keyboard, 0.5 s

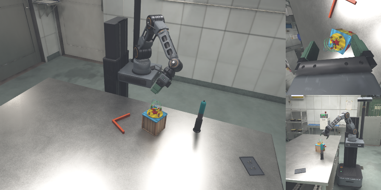R 105 635 1039, -58 76 -30, 20 49 85, 94. Base. Camera 872, 3 54 84, 100 -5 0

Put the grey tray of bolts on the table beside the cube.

> a9 r13 s18 k1 e17 l12
